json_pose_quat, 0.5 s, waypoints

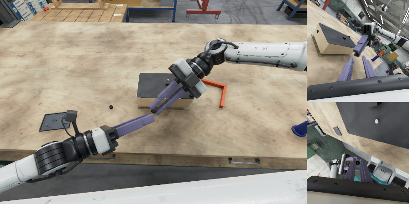R 391 -37 888, -41 76 -50, -45 -65 -62, 15. L 357 -6 882, 43 -88 -19, -49 -40 78, 34. Base. Head -5 55. Camera 142 -7 1275, 58 -5 -82, -9 -100 0
{"right": {"position": [0.391, -0.037, 0.888], "rotation": [0.403, -0.858, 0.122, 0.294], "gripper": 0.015}, "left": {"position": [0.357, -0.006, 0.882], "rotation": [0.542, 0.766, -0.079, 0.336], "gripper": 0.034}, "base": [0.000, 0.000, 0.000], "head": [-0.091, 0.953]}

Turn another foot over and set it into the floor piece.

{"right": {"gripper": 0.011}, "left": {"position": [0.370, -0.021, 0.885], "rotation": [0.539, 0.771, -0.086, 0.328], "gripper": 0.029}}
